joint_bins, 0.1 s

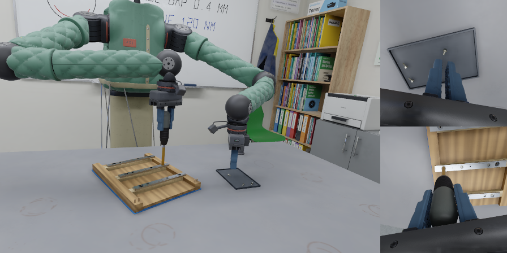R joints 67 26 -80 106 -110 95 47, 689 34 172, 0 -1 -100, 50 -86 1, 31. L joints 57 47 -74 97 64 -84 113, 770 271 47, 1 3 -100, -90 44 1, 7. Torso joints 754. Camera 1452 -152 362, -91 33 -23, 33 94 7

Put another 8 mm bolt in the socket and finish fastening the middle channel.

128 128 128 128 128 128 128 0 128 127 126 126 127 131 127 20 129
